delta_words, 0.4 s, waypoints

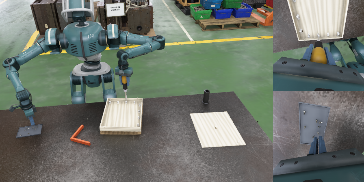R -711 988 1178, 0 100 -1, -54 0 84, 5. L -115 853 1397, 0 100 0, -94 0 35, 36. Base. Camera 1035, -2 55 84, 100 4 0

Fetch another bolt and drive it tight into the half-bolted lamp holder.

R right 0 open 2 L right 1 up 1 away 1 tipaway 0 close 36 B500500500
